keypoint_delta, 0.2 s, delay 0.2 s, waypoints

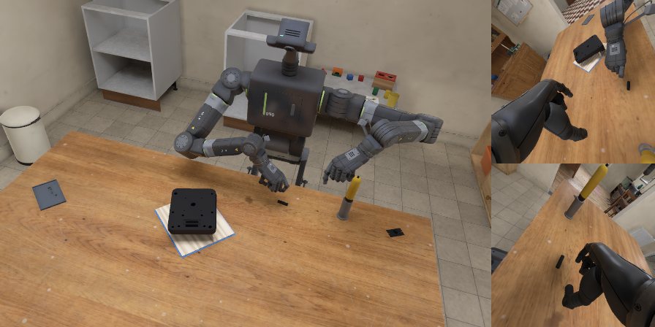R 185 1048 1087, 0 100 1, 89 0 -45, 33, tips 15 14 108, 15 80 110, 6 44 74, -10 40 66, -21 39 59. L 376 839 933, -1 100 -1, 97 2 25, 52, tips 15 -1 124, 15 -92 125, 7 -44 74, -10 -40 66, -21 -39 59. Base. Camera 1126, 5 65 76, 100 -7 0

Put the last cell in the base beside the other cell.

R525540501505500495499500501t499499501i500500500m500500500r500500500l500500500 L499500501504499500496499498t500501500i500500500m500500499r500500500l500500500 B500500500
